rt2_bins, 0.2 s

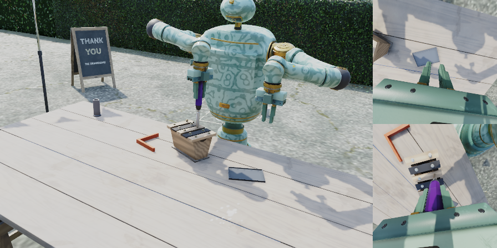R 418 -9 275, -1 0 -100, -93 38 1, 28. L 419 311 238, 0 0 -100, 1 100 0, 20. Base. Camera 1628 649 692, -80 -47 -38, -52 85 4

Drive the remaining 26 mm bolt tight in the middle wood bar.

0 128 129 131 128 128 128 255 128 128 128 128 128 128 208 128 128 128
